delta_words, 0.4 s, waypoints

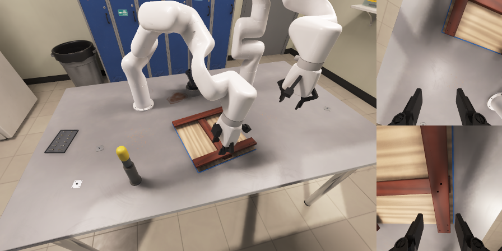R 120 560 444, -16 99 4, 30 9 -95, 56. L 417 438 575, 0 100 0, -67 0 74, 60. Camera 658, -1 71 71, 100 2 0

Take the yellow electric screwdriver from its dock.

R left 88 up 21 near 41 tipaway 3 cw 11 tipleft 21 close 6 L right 0
